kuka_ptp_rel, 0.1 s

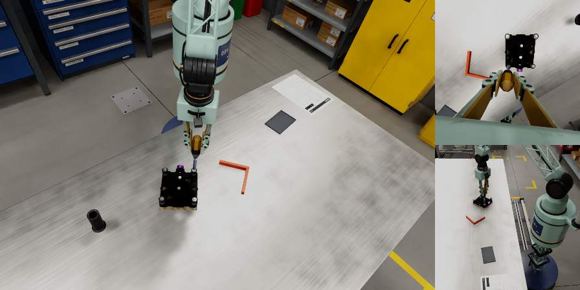R joints 62 46 118 2 17 3, 347 -578 211, -1 2 -100, -91 -41 0, 32. Torso joints 303. Base. Camera 683 -1148 1011, -26 59 -76, 86 51 9

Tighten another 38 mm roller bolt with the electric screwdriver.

PTP_REL {A1 0.04, A2 -0.10, A3 0.07, A4 0.19, A5 -0.05, A6 -0.26}
GRIP(0.0)
